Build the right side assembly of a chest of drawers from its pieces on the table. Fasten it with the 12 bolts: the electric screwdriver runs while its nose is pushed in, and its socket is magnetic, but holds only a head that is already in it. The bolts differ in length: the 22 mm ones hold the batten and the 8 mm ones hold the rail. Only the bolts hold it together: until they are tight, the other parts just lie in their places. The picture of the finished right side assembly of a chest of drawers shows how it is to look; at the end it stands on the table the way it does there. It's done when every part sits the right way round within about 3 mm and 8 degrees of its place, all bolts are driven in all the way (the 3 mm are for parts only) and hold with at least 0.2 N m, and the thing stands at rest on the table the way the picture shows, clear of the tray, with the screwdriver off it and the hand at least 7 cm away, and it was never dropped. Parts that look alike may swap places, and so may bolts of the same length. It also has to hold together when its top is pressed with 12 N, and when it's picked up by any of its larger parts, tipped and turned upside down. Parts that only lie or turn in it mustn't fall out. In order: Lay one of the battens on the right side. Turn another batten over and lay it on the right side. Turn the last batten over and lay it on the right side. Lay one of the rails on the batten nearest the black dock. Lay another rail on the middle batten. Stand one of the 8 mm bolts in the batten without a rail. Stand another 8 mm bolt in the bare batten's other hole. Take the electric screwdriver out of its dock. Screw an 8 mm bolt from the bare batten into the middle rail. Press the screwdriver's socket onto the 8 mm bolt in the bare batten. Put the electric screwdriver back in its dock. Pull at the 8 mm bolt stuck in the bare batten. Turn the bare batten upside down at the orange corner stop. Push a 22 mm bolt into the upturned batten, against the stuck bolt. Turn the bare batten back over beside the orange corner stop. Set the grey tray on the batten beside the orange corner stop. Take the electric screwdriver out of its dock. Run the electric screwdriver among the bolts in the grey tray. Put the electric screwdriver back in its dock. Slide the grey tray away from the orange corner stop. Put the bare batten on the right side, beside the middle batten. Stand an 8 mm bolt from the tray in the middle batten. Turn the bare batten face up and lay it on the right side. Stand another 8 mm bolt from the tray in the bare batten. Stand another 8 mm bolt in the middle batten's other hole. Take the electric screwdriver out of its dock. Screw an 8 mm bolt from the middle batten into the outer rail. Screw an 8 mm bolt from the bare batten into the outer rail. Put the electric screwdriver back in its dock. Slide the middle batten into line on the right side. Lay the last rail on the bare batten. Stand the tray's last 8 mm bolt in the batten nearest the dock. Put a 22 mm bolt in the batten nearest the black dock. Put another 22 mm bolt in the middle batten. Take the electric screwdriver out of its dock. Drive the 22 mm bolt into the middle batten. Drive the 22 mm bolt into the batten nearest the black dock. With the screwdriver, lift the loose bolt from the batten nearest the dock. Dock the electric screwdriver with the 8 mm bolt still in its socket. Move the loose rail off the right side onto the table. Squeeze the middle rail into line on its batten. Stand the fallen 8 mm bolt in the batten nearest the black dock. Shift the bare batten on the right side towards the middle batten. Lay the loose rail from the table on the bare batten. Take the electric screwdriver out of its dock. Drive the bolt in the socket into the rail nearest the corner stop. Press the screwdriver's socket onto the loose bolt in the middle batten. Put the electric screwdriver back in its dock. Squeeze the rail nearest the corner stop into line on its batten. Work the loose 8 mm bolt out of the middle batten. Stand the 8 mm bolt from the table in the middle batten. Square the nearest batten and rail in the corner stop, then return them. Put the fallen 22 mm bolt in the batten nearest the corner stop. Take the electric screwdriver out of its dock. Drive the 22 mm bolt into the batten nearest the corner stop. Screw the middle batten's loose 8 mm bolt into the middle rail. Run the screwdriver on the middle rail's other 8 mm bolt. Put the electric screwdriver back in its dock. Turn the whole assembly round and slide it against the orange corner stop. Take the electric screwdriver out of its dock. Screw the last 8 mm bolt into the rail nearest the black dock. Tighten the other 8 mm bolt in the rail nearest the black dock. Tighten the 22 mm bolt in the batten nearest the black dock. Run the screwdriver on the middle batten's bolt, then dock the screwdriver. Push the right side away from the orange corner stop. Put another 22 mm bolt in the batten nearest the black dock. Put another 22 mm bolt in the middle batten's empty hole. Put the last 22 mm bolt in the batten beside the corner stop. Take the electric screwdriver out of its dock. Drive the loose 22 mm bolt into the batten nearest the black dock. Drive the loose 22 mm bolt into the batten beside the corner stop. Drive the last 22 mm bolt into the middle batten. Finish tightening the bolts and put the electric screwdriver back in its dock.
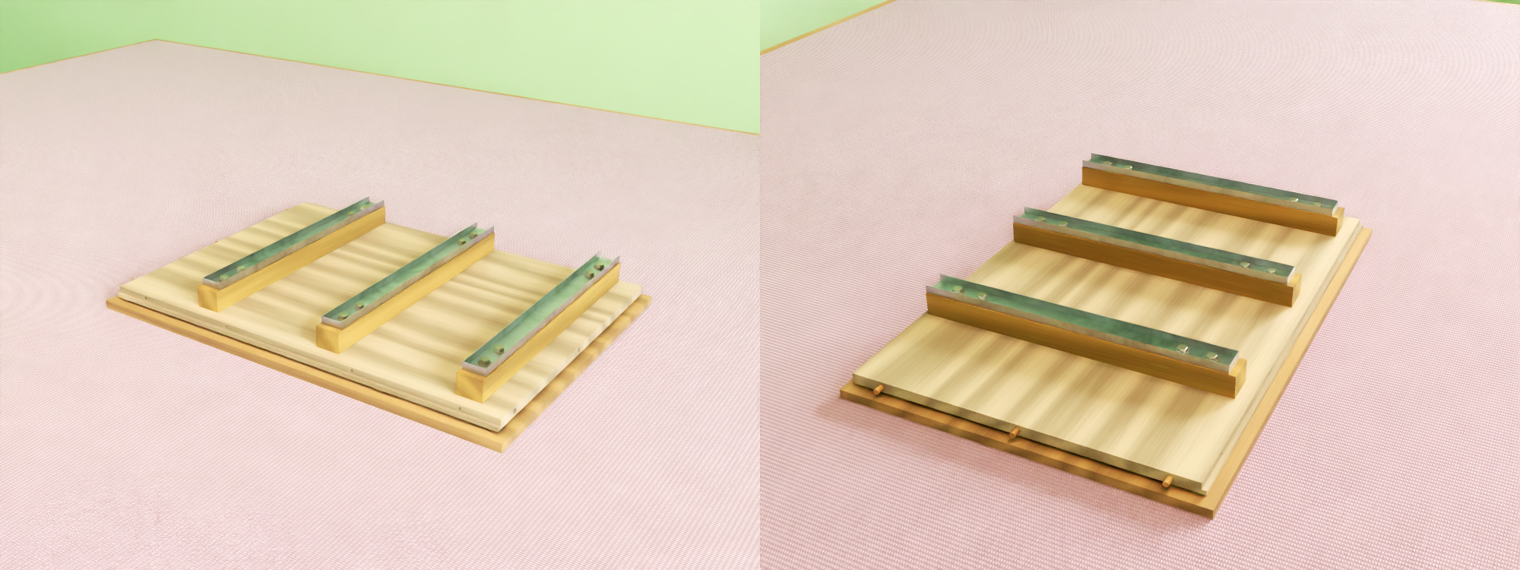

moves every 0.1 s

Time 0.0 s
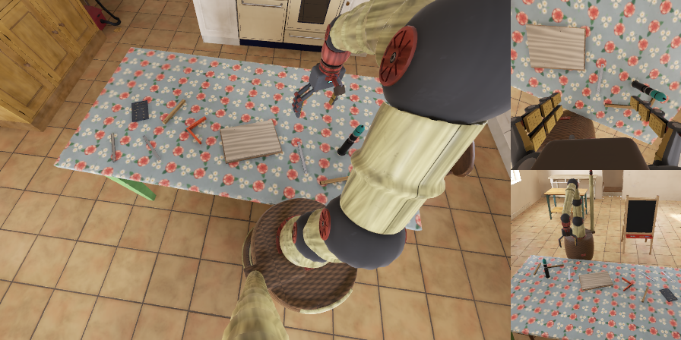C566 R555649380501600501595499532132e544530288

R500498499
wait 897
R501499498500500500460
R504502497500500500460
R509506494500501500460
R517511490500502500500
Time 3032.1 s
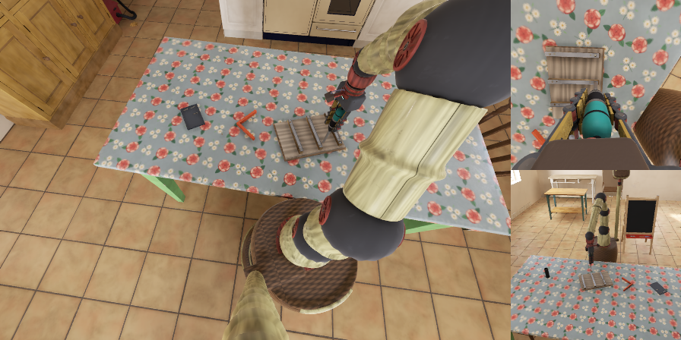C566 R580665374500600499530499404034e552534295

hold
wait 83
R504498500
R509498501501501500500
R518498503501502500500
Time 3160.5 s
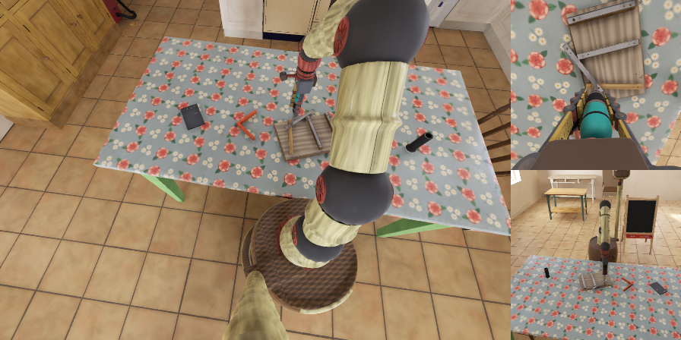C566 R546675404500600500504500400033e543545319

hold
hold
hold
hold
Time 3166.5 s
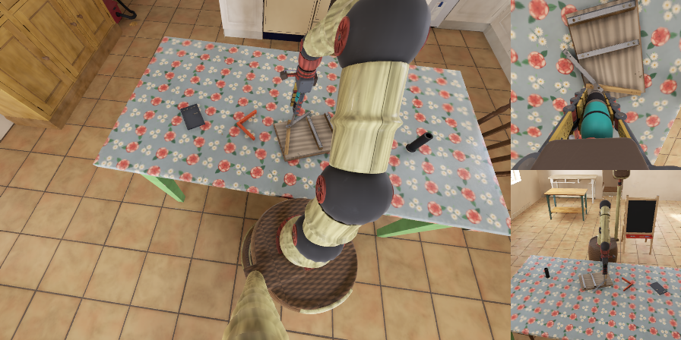C566 R546674404499600500504500400033e543544319

hold
hold
hold
hold
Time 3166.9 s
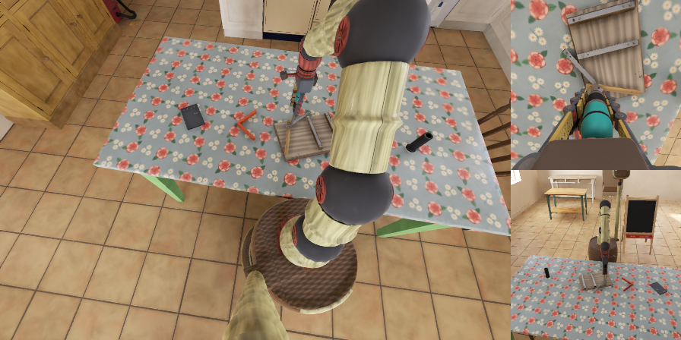C566 R546674404499600500504500400033e543544319

hold
hold
hold
hold
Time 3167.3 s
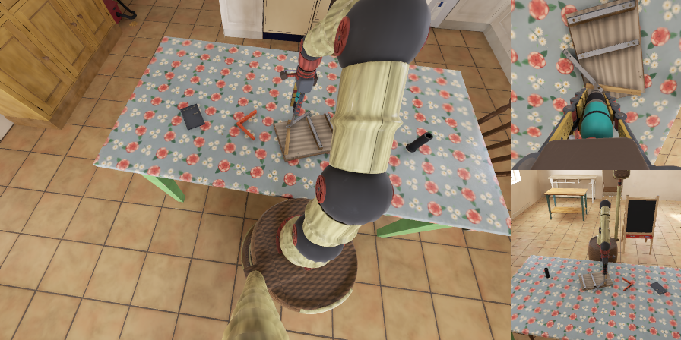C566 R546674404499600500504500400033e543544319

hold
hold
hold
hold
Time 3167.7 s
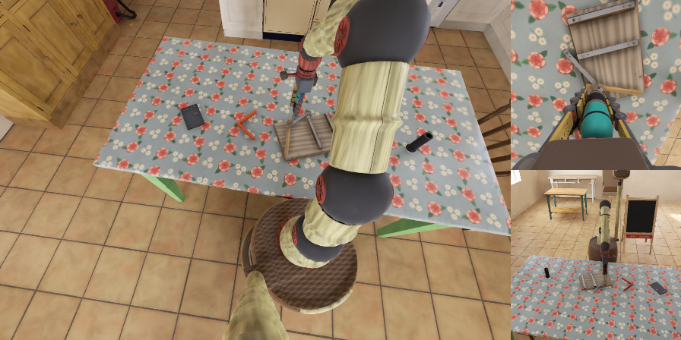C566 R546674404499600500504500400033e543544319

hold
hold
hold
hold
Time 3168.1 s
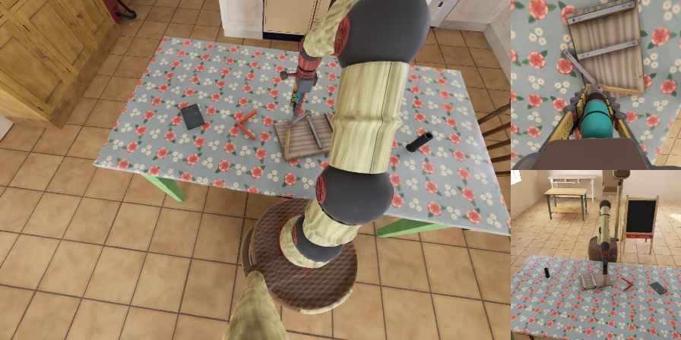C566 R546674404499600500504500400033e543544319

hold
hold
hold
hold
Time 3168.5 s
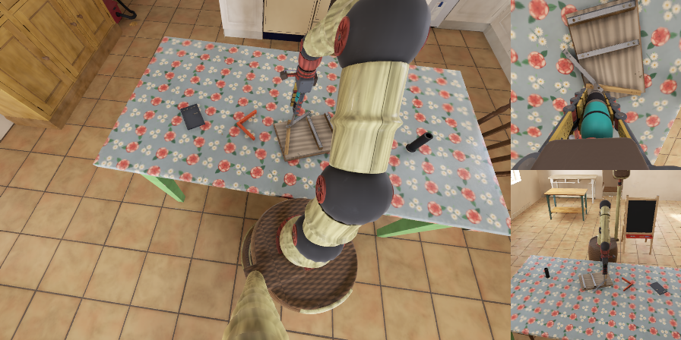C566 R546674404499600500504500400033e543544319

hold
hold
hold
hold
